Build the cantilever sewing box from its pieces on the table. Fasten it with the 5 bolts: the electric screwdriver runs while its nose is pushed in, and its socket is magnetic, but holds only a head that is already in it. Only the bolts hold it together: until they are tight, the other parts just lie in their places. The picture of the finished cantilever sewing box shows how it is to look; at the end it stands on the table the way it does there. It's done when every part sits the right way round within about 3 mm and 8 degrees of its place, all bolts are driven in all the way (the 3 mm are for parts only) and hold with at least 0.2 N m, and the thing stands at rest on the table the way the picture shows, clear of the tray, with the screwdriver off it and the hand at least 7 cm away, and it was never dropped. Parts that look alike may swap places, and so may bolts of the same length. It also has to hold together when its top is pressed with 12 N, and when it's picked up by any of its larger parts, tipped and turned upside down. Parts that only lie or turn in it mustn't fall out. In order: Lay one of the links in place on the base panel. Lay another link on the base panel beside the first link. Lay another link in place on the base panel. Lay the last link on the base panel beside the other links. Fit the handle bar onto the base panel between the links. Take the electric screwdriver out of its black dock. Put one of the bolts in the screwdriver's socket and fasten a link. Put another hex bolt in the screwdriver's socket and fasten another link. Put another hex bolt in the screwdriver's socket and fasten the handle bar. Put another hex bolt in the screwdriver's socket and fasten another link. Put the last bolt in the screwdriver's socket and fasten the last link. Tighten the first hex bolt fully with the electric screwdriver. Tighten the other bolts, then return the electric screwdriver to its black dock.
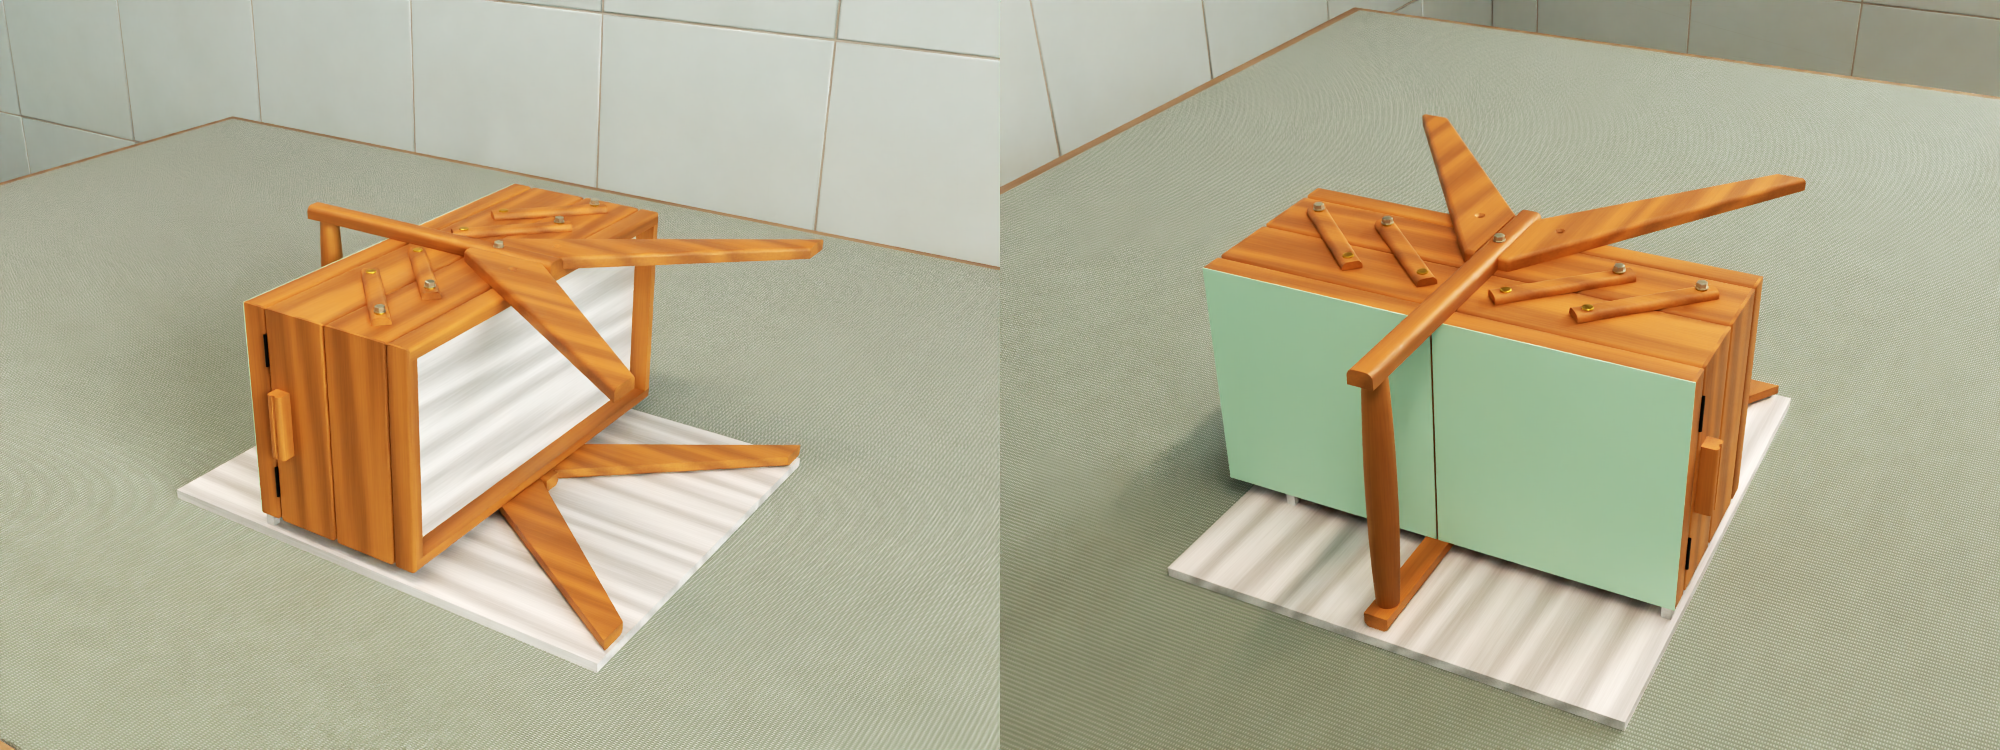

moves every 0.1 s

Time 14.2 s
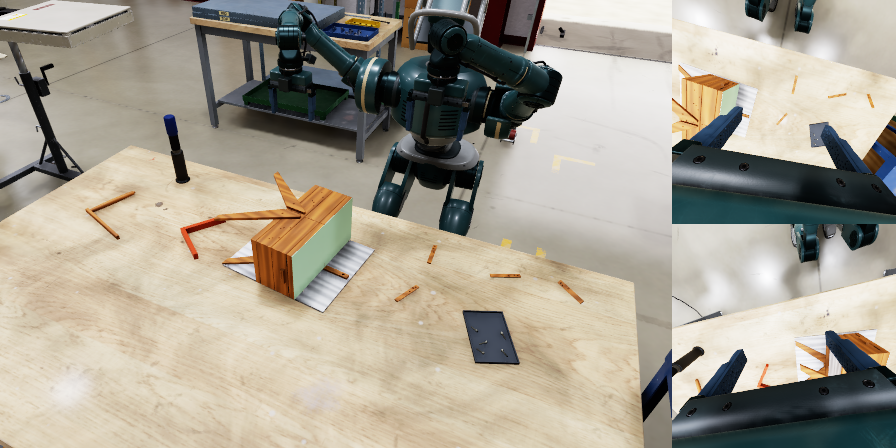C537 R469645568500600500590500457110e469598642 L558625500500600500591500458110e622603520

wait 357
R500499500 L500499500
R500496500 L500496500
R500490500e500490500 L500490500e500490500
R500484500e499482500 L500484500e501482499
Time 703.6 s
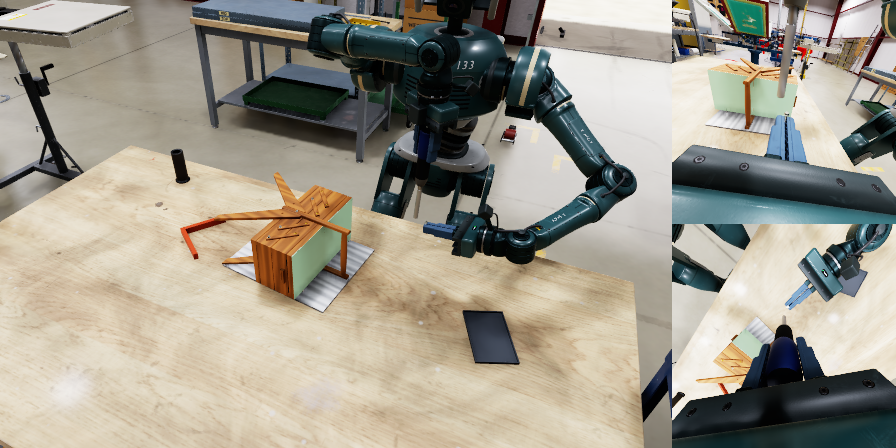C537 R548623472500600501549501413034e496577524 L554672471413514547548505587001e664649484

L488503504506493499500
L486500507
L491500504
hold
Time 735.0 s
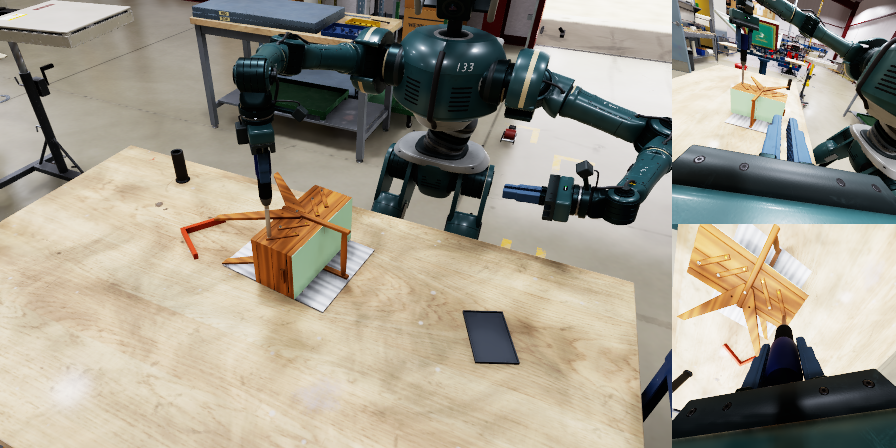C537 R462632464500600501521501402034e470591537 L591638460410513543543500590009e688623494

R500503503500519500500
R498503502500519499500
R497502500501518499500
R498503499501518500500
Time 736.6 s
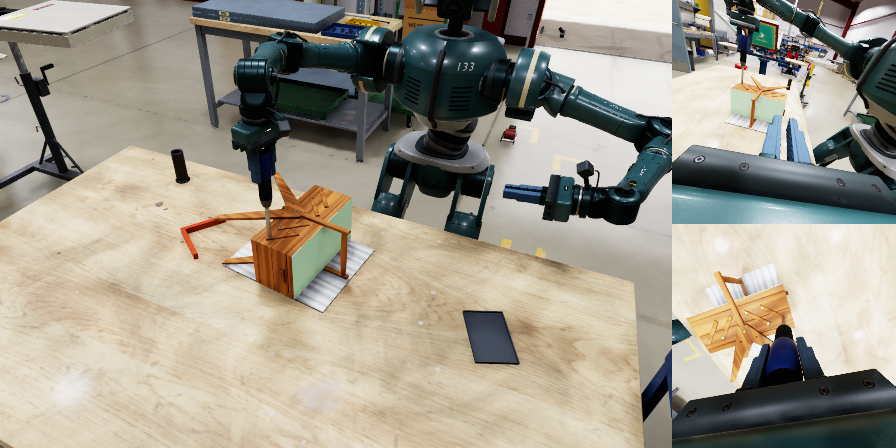C537 R462633464500600498441498420034e468591538 L591638460410513543543500590009e688623494

hold
hold
hold
hold
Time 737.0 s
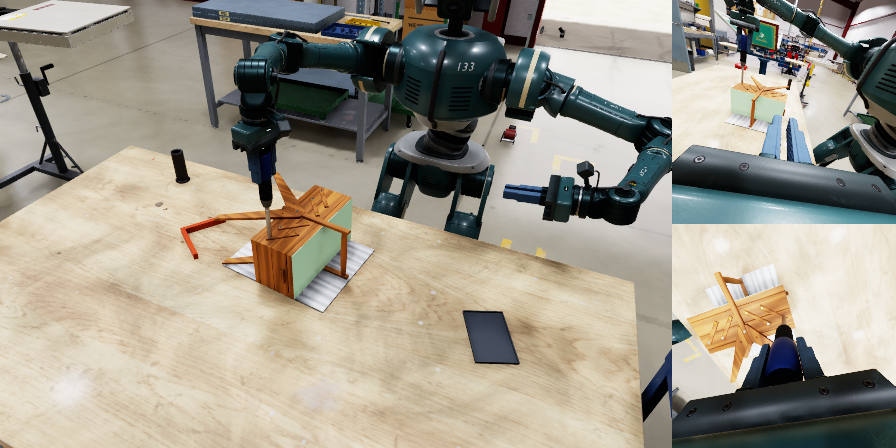C537 R462633464500600498441498420034e468591538 L591638460410513543543500590009e688623494

R499508502
R502506500
R500503499
R496499501
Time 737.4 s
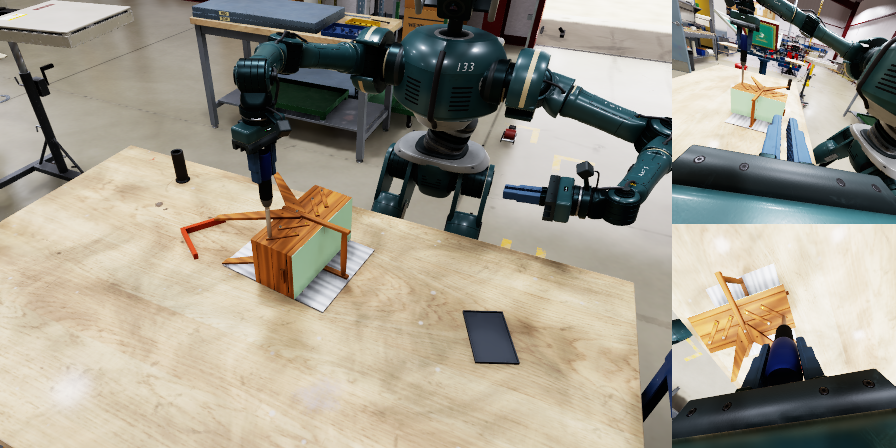C537 R462632464501600498441499420034e468591538 L591638460410513543543500590009e688623494

R498496502
R500497500
hold
hold
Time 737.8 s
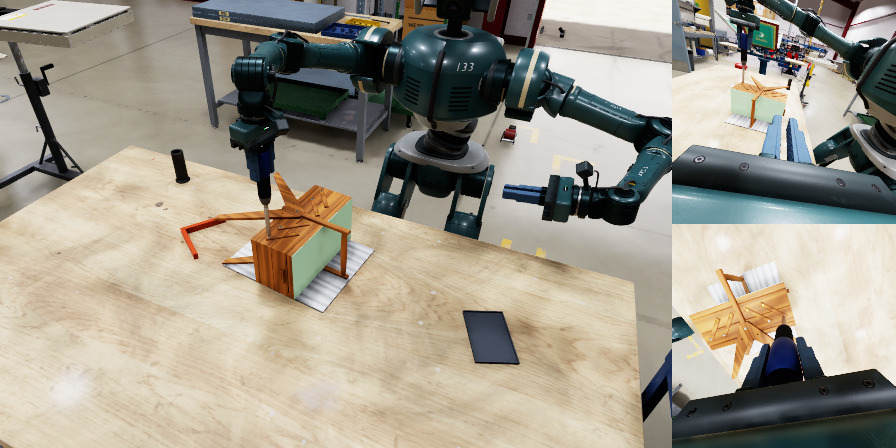C537 R462631465501600500441501419034e469590538 L591638460410513543543500590009e688623494

hold
hold
hold
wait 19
R500499499
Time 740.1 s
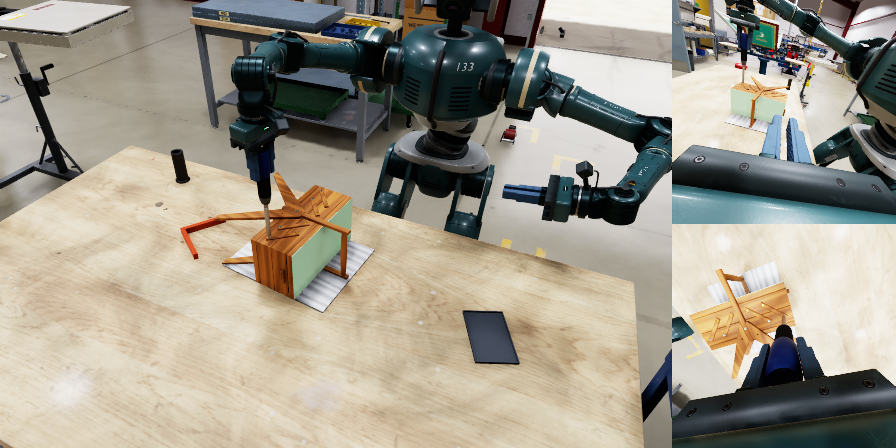C537 R462631465501600500441501419034e469590538 L591638460410513543543500590009e688623494

hold
R501501499
R501501499500495500500
R501501499500488500500
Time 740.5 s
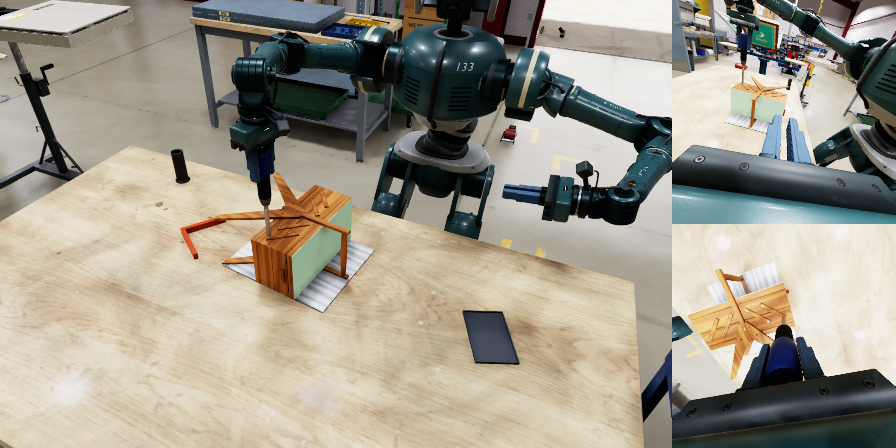C537 R462632464501600500443500418034e470591537 L591638460410513543543500590009e688623494

R501501500500483499500
R501500501500481499500
R501499502500481499500
R500499502500481499500
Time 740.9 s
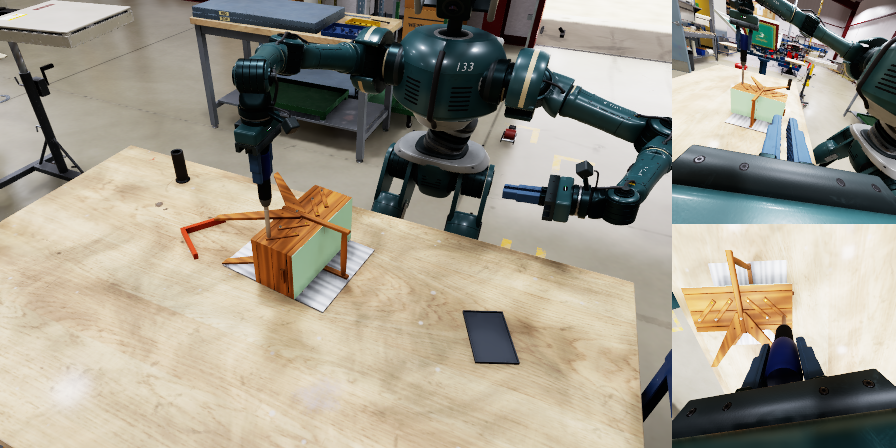C537 R462632464501600500468500405034e469591537 L591638460410513543543500590009e688623494

R499500501500482499500
R499500499501482500500
R500500498501481500500
R501500498500481500500
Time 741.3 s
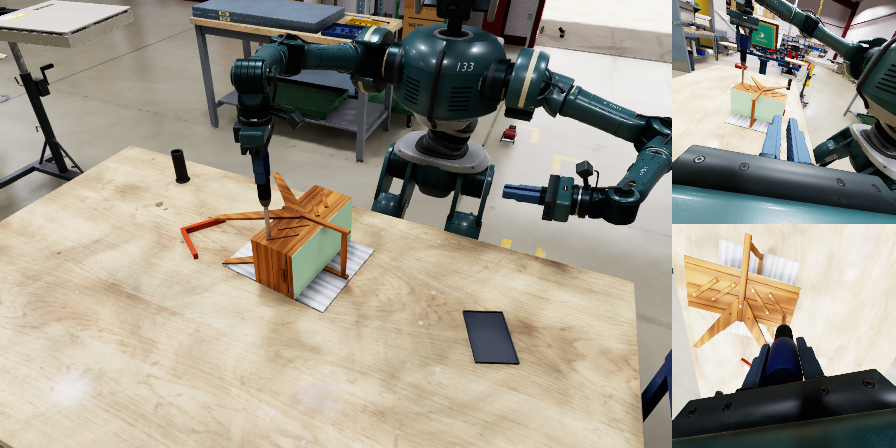C537 R461632464501600501496501400034e470592536 L591638460410513543543500590009e688623494

R502501500500482500500
R502501501500482500500
R500501501500481499500
R499501500500482499500
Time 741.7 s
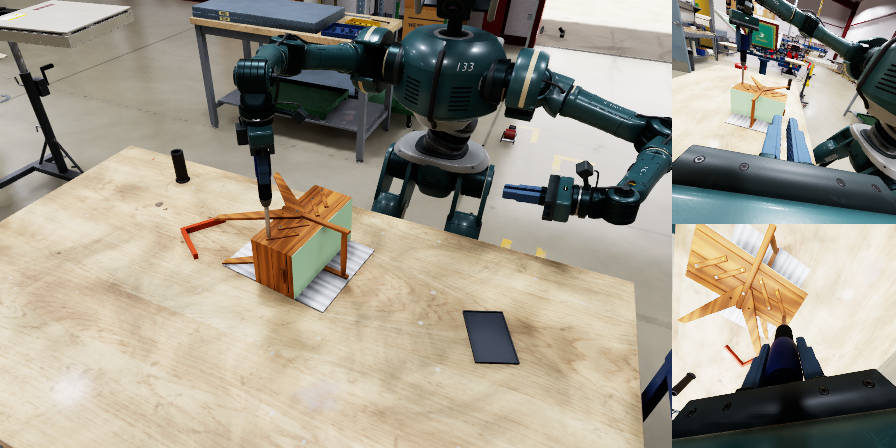C537 R462632464500600501525501403034e470592536 L591638460410513543543500590009e688623494

R499501500500482499500
R500501500500481500500
R500503500500486500500
R500504500
